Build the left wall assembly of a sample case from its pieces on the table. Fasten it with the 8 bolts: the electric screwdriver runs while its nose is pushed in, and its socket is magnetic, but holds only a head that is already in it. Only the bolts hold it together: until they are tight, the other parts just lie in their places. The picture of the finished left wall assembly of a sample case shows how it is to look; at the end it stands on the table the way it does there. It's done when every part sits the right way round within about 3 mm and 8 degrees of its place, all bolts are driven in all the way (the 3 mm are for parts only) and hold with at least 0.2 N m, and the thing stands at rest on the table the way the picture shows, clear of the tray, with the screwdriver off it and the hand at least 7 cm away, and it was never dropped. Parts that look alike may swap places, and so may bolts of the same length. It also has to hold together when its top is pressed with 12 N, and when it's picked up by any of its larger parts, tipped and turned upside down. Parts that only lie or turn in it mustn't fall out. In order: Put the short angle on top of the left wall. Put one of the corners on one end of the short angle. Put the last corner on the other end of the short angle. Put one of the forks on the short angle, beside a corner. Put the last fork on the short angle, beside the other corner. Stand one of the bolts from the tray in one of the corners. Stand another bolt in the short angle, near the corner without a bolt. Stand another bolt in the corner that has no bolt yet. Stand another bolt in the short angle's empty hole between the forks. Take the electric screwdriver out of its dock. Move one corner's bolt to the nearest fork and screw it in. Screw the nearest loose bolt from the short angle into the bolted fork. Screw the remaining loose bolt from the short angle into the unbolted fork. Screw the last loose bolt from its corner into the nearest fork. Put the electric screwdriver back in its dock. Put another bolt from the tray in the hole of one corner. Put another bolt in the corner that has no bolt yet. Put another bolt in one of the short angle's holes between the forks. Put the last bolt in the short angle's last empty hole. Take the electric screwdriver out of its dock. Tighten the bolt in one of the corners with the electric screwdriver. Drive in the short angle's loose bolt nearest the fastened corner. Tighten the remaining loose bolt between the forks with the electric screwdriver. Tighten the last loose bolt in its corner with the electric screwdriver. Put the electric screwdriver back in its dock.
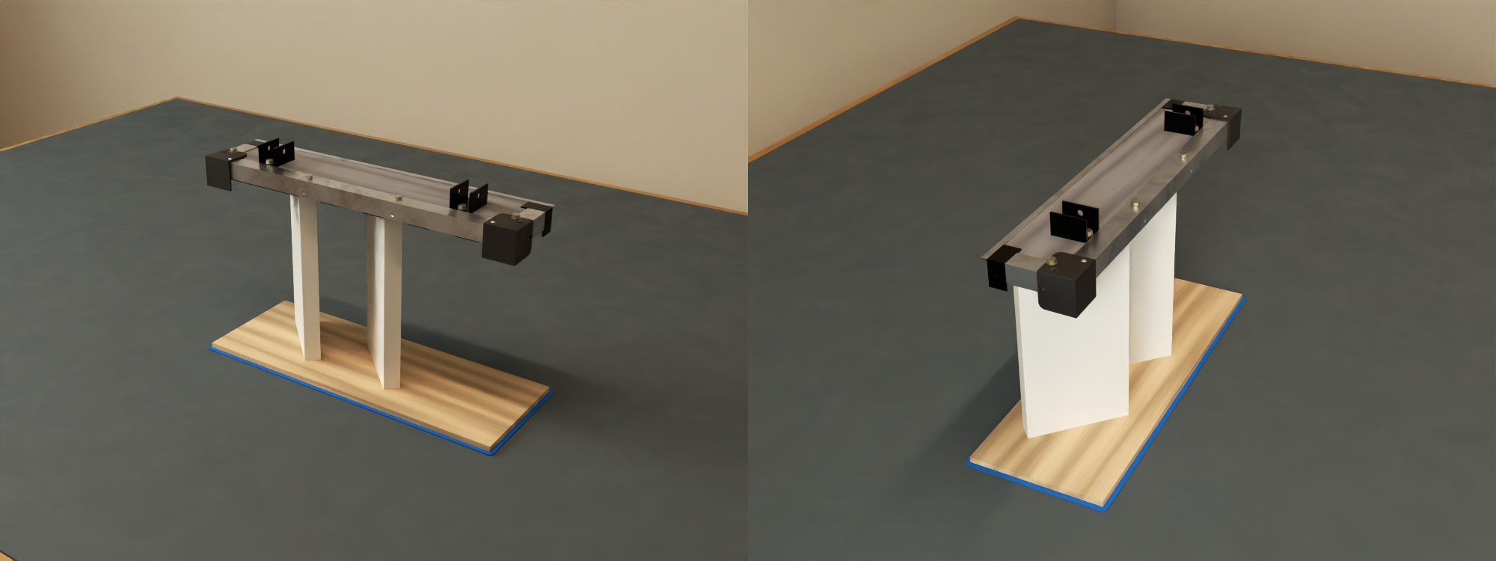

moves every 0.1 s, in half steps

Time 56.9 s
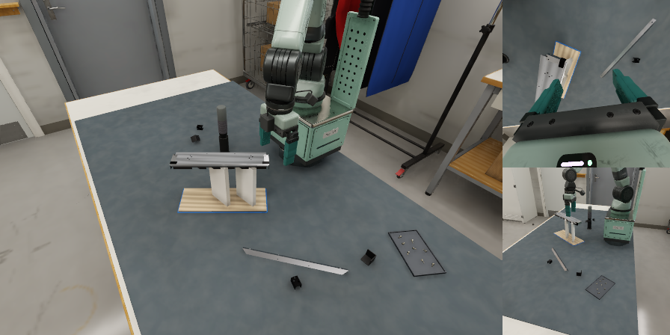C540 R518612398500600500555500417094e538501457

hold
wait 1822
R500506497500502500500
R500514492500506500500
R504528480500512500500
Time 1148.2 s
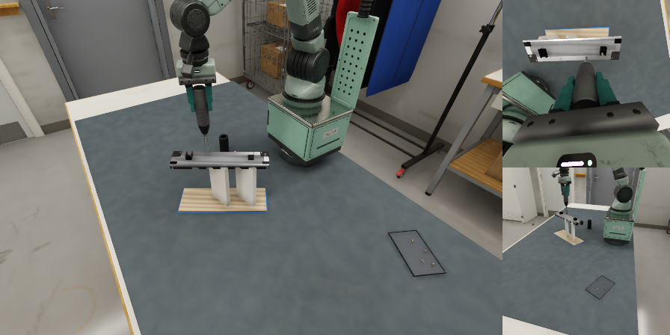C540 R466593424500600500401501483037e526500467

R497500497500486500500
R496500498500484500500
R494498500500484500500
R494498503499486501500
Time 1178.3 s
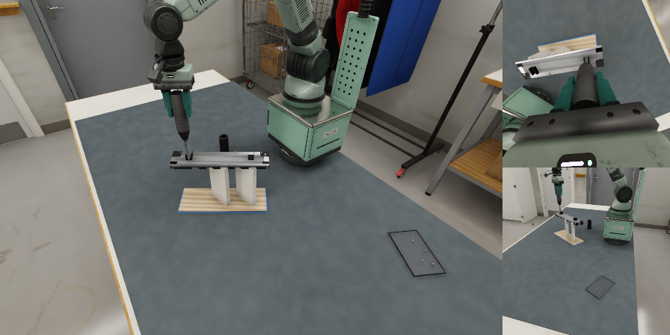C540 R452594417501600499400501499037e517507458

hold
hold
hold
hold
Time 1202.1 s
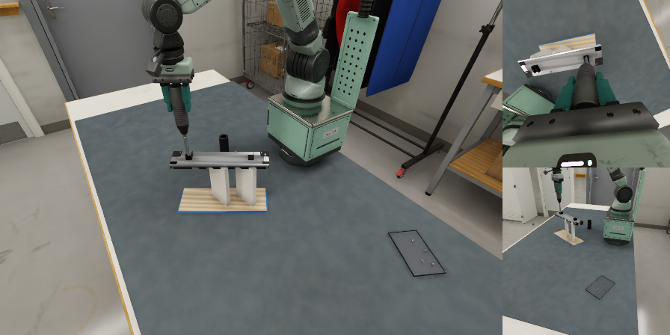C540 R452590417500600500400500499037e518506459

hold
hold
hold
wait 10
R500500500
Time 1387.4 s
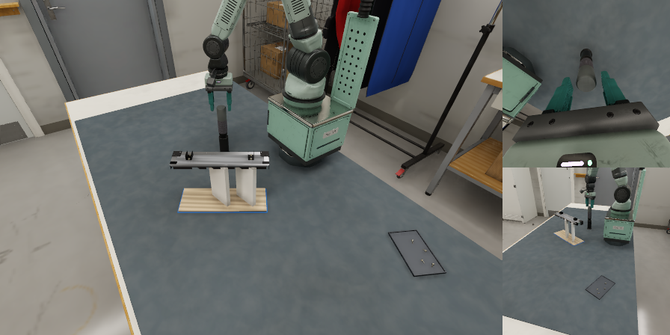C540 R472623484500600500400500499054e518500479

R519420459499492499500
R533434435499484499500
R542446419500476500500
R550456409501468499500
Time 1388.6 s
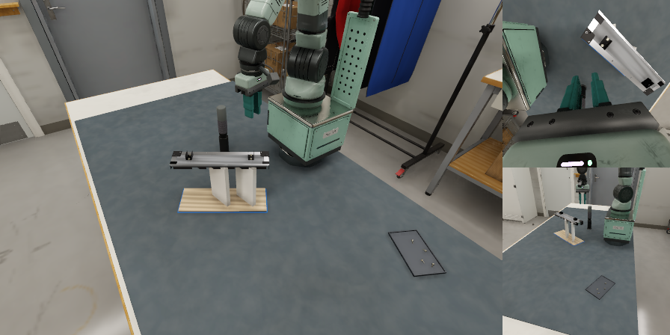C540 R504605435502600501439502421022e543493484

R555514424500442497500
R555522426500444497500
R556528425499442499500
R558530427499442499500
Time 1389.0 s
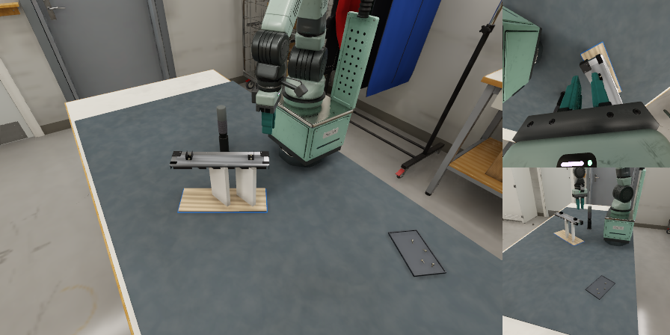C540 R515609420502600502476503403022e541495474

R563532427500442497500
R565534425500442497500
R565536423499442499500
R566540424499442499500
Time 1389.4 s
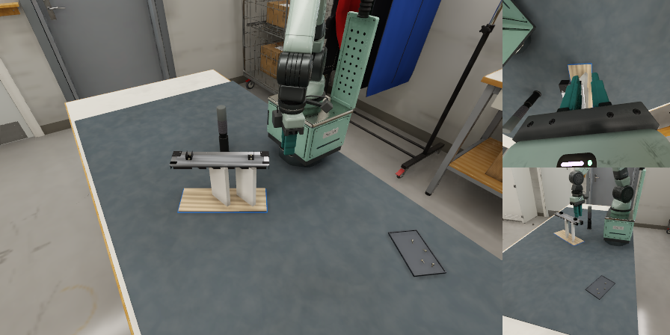C540 R527616406502600504513503401022e540499460

R569542427500442497500
R573544429500444497500
R579546432499444499500
R580544439499448499500
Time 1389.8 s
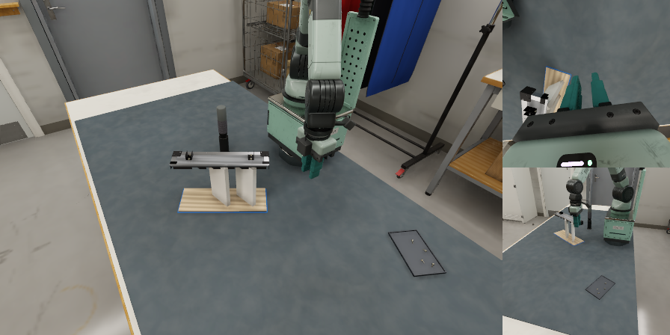C540 R544626390502600505555503417022e541507445

R587544441500446497500
R586544444501448499500
R588546445499450499500
R589546447499450499500
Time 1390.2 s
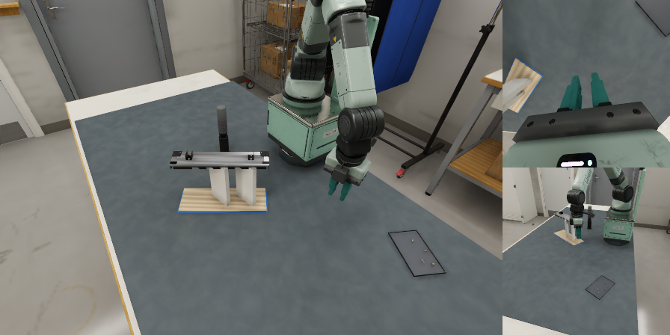C540 R562635379501600506582503442022e546517432

R589546449499450499500
R592546452501452499500
R590546459501454499500
R594550464500454497500
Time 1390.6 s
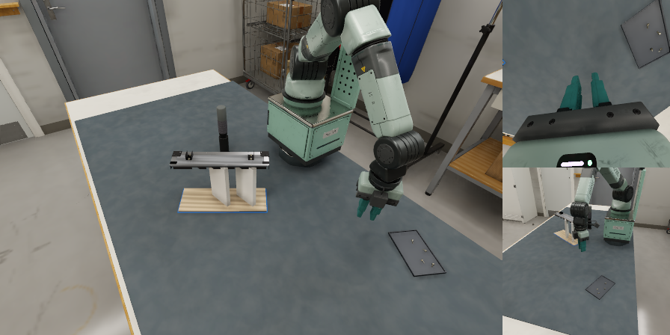C540 R581645370500600507596502474022e554529420

R598552465499452499500
R598552468499452499500
R599550473500454500500
R593550478501456499500
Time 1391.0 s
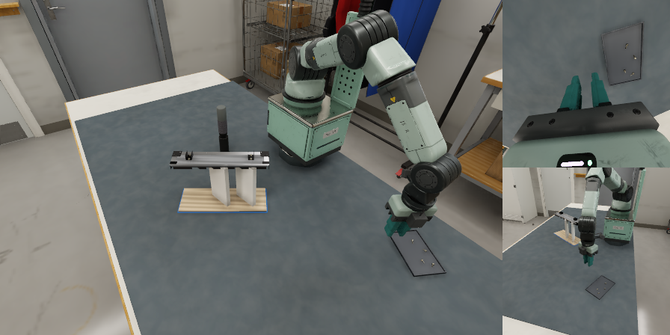C540 R602656364498600507600502507022e565544412

R594552482501456499500
R587554483500460497500
R586556485499462499500
R566550486499470499500
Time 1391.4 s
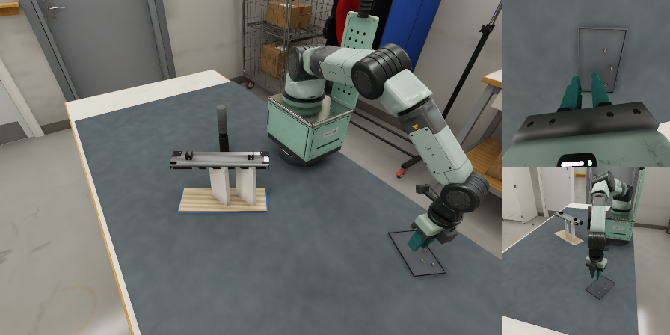C540 R619666361497600507594500535022e577560409

R547548493500478500500
R523538496500490500500
R510530499
R501520499
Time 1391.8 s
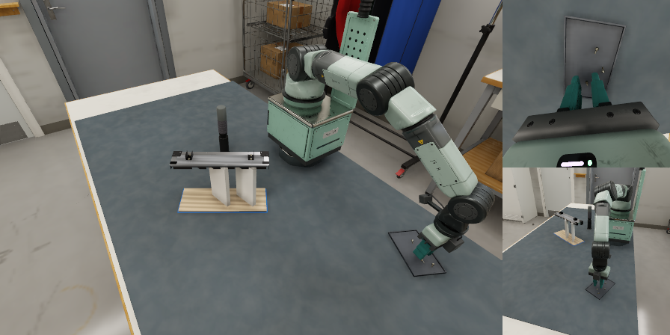C540 R624674360496600508591500541022e582571408

R497512500
R499506501
hold
R500502500
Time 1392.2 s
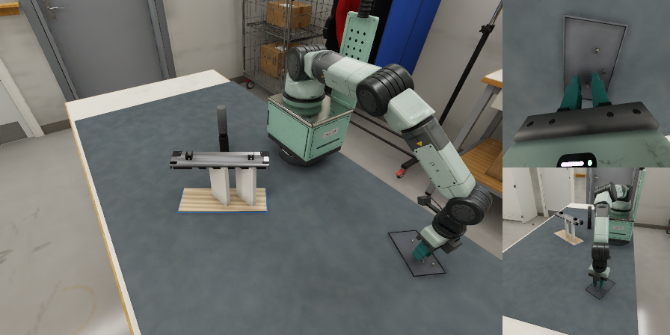C540 R624675360496600507591500541022e583572408

hold
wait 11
R500500500500498500503
R500504500499500499500
R500510500
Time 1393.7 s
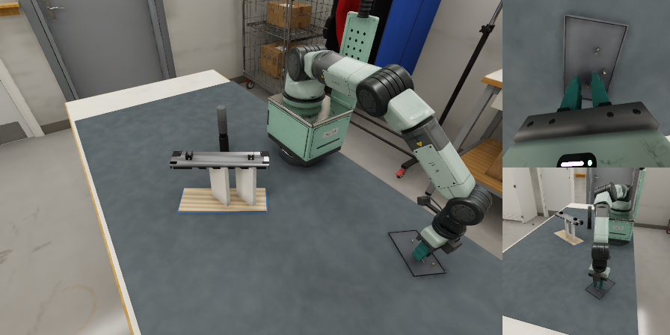C540 R624675360497600507591500542025e582572408

R499512499499502499495
R500510500500500500500
R500508500
R500508500
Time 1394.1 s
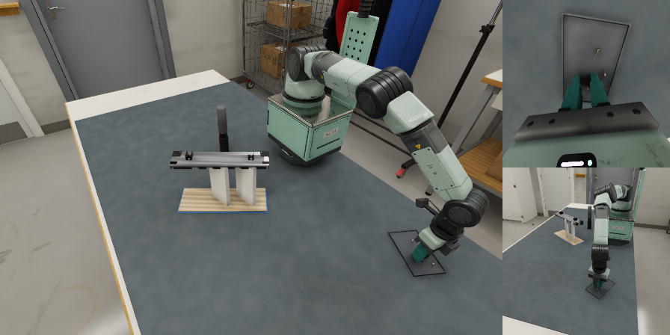C540 R624678360497600507591500541020e583573408

R499506499
R499506499
R499506499
hold
R500506500
R500500500
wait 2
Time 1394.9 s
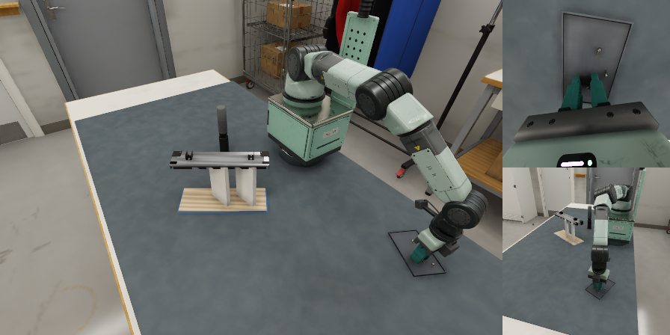C540 R624678360497600507591500541020e583574408

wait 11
R500500500500500500480
R500502500
R500504500
hold
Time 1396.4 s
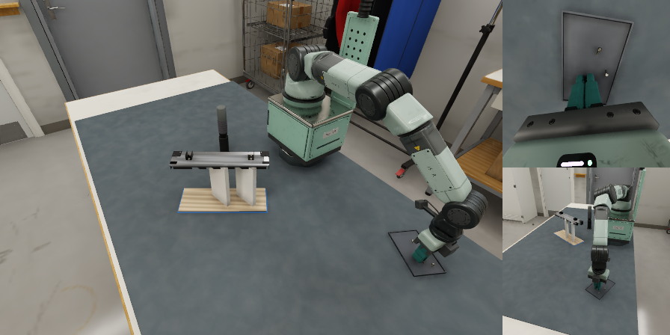C540 R624678359497600507591500541006e583574408

hold
hold
hold
hold
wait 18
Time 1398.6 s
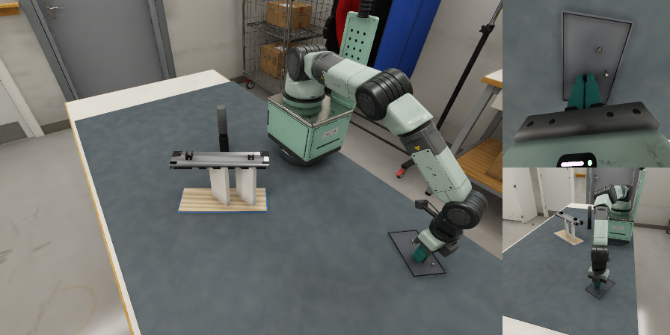C540 R624678359497600507591500541006e583574408

hold
hold
hold
hold
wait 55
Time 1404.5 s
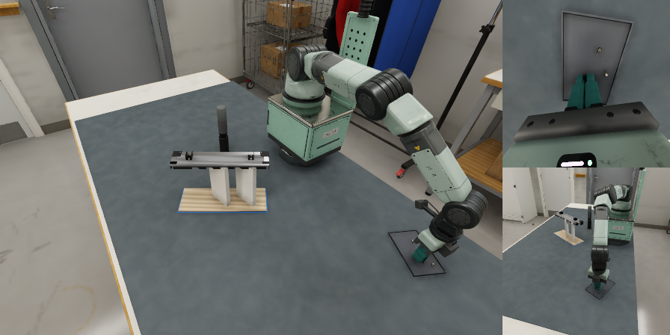C540 R624678359497600507591500541006e583574408

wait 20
R499498501
R499488501
R491468502503506500500
R478452506507514502500
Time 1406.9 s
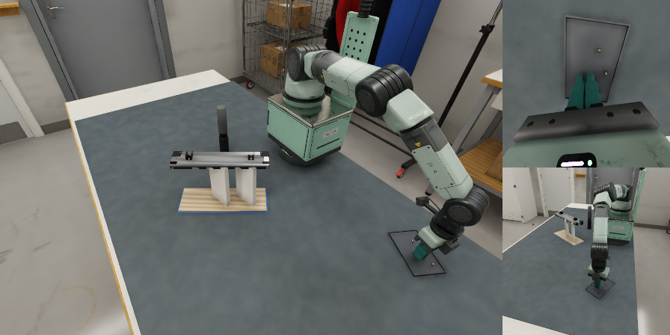C540 R622674360497600508592500539006e582572408

R455440513511526503500
R434434522517540504500
R418430525521550505500
R415432528522552504500
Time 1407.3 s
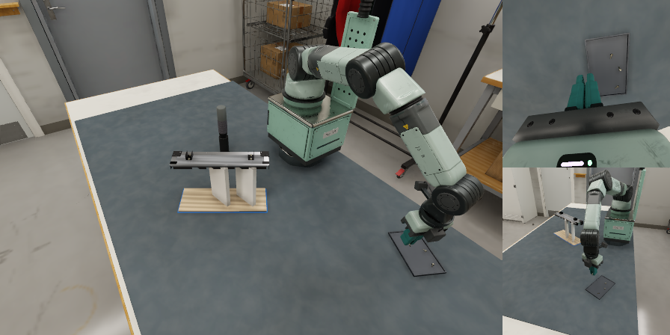C540 R609661364498598520599500511006e573559408

R414434530523552501500
R415436531524554500500
R419438533524554497500
R420438534524556494500
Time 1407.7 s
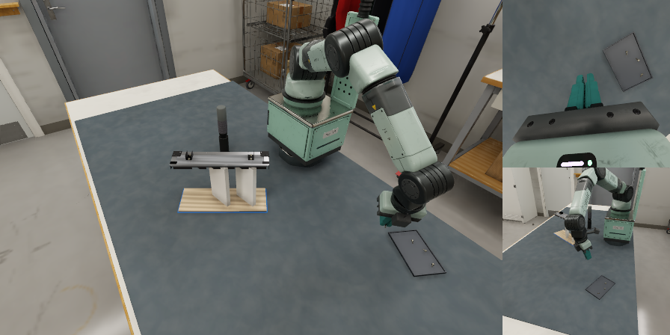C540 R592648370509594534596500473006e558547409

R424442539522554491500
R424446541522554491500
R426450540522554488500
R427454539519554485500
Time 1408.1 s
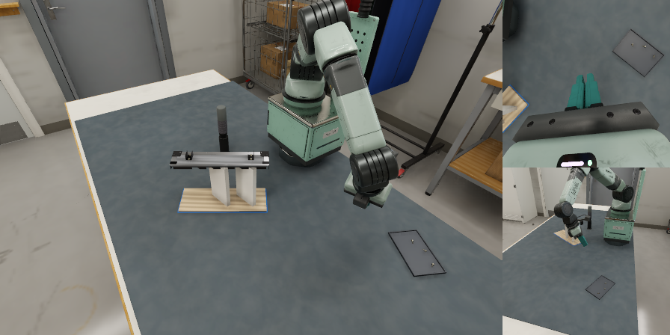C540 R576637378531586540579500438006e541537415

R427456539518554484500
R430456539515552484500
R434460540514552482500
R436464542512554481500
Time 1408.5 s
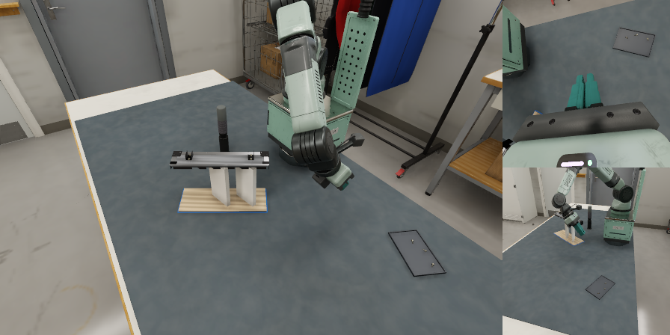C540 R562628387555577532550500413006e524528426

R436468542511554479500
R437470541508552479500
R438474539505554479500
R436476539504554478500
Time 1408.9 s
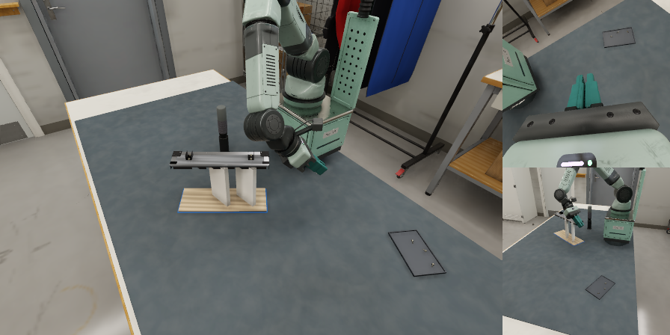C540 R549622395574566510513500401006e510522440

R438480539501552477500
R438484542498552477500e439488582
R441488542497552479500
R440490541496552477500
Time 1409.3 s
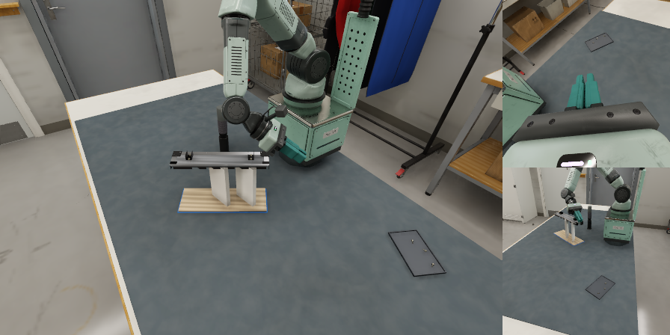C540 R537619403582554479476500403006e498519456

R440492541494554478500
R441496539491554478500
R440498541488554481500
R443498541487552482500
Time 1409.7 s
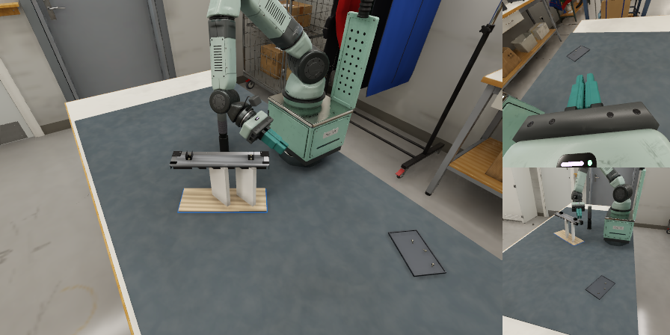C540 R524618411574540446441500419006e488520473

R445502541488552484500
R448508541487550485500
R460516533488538489500
R472526525490526492500
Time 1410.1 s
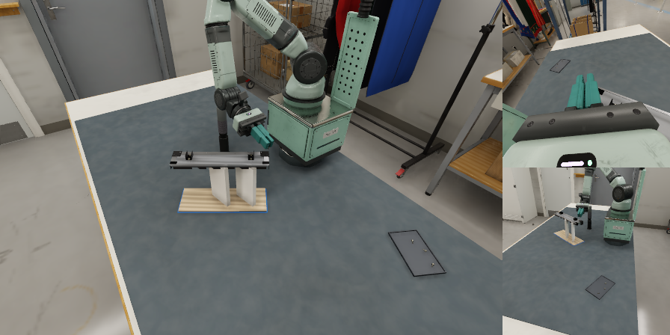C540 R515620419556527422419501442006e480526489

R485528513496512496500
R494526505
R499518501
R500512500
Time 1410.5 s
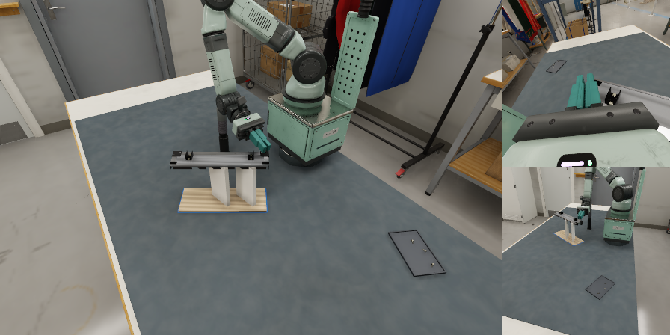C540 R513625420554526420417501445006e475532492

R500506500
hold
hold
R500500500500502500500
hold
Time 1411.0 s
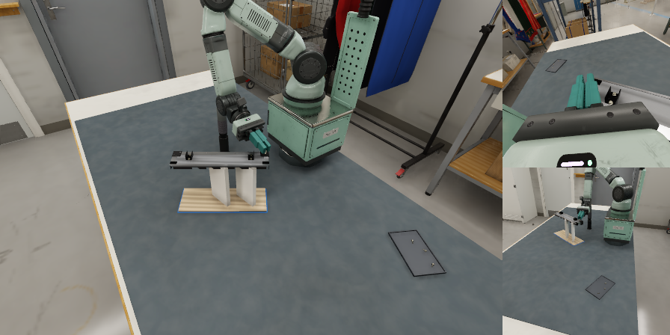C540 R513626420554526420417501445006e475533492

hold
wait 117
R499502501
R499504501
R497504500
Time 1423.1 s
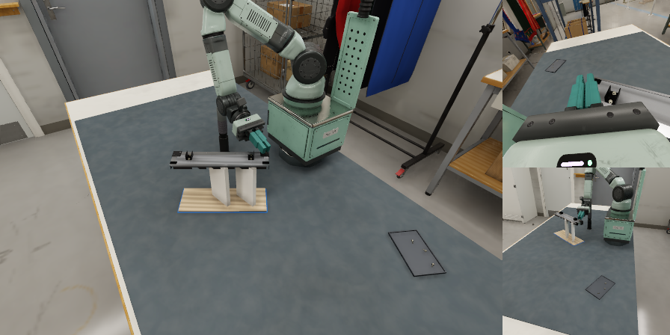C540 R513626420553526419416501445006e474534492

R499504499
R500504500
R500504500
R500504500
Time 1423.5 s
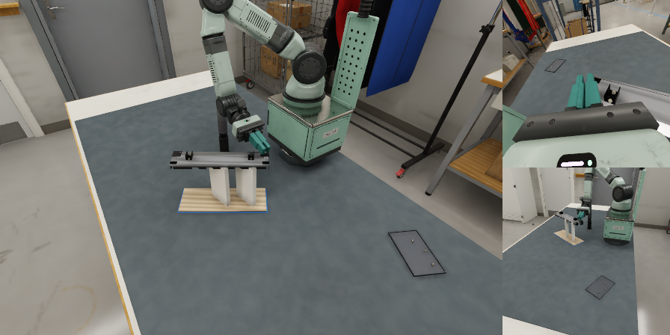C540 R513627420553526419416501445006e474534492

R500504500
hold
R500502500
hold
R500502500
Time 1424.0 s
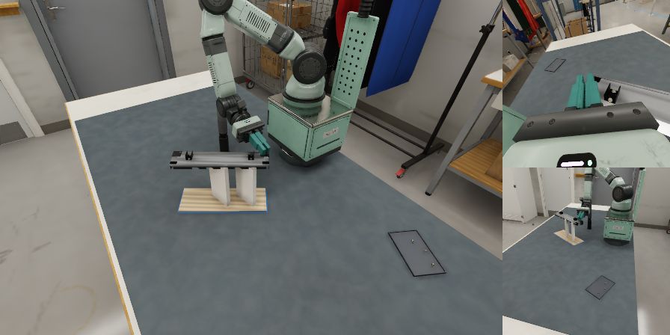C540 R513627420553526419416501445006e473535492

R501502499
hold
R503502500
hold
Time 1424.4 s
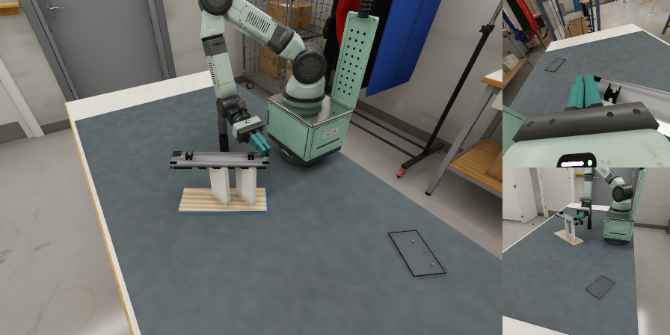C540 R513628420553526419416501445006e473536492

R500502503
hold
R499502501
R497502500
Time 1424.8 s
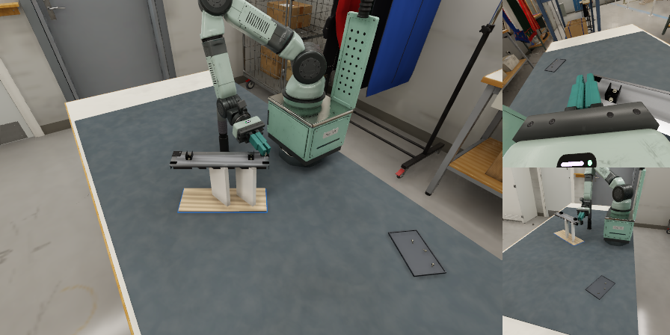C540 R513628420553525419416501445006e473536492

hold
R499504499
hold
R500500500500500500500
hold
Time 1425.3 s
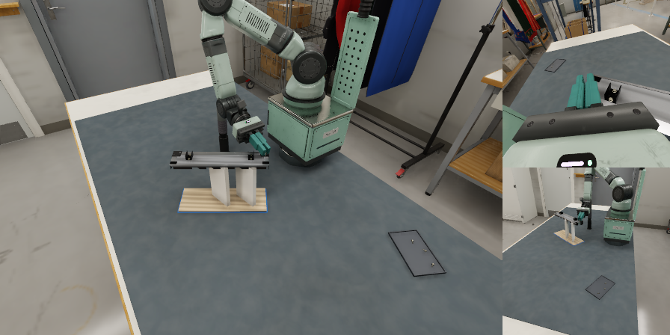C540 R513628420553525419416501445006e473536492

hold
hold
hold
hold
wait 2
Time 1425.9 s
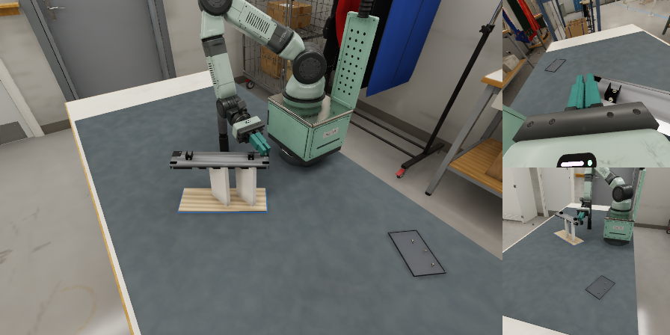C540 R513628420553525419416501445006e473536492

hold
hold
hold
hold
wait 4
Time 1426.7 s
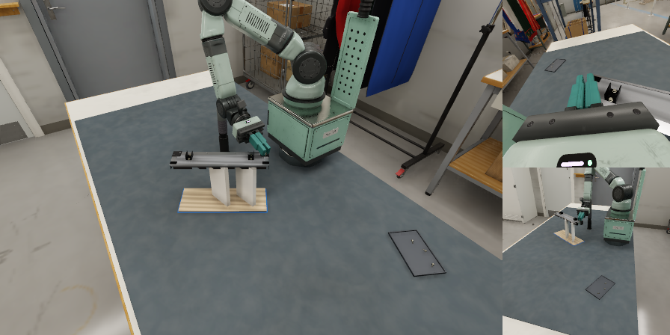C540 R513628420553525419416501445006e473536492

hold
hold
hold
hold
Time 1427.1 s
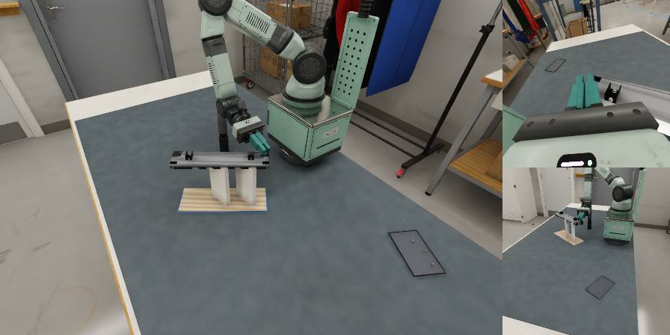C540 R513628420553525419416501445006e473536492

hold
hold
hold
hold
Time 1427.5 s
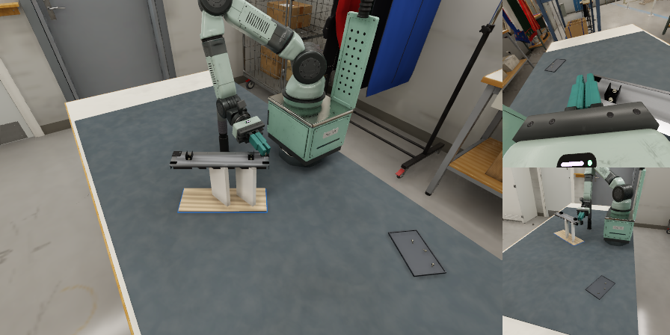C540 R513628420553525419416501445006e473536492

hold
hold
hold
hold
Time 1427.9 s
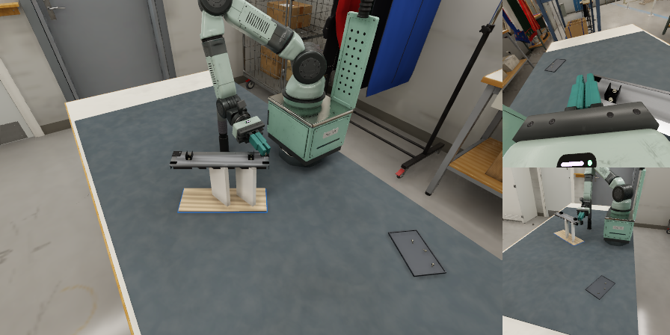C540 R513628420553525419416501445006e473536492

hold
hold
hold
hold
